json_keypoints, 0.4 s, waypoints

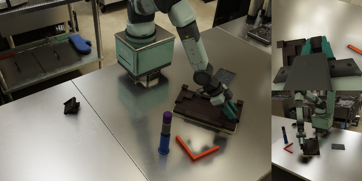R 579 41 119, 55 38 -74, 53 -84 -4, 28. Camera 972 -708 882, -63 42 -65, 56 83 0
{"arm": {"points": [513.6, -4.8, 208.7, 566.6, 61.4, 120.5, 591.9, 21.2, 118.4]}}

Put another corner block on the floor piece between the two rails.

{"arm": {"points": [521.6, 17.7, 162.5, 589.2, 69.5, 77.4, 599.4, 52.3, 77.4]}}
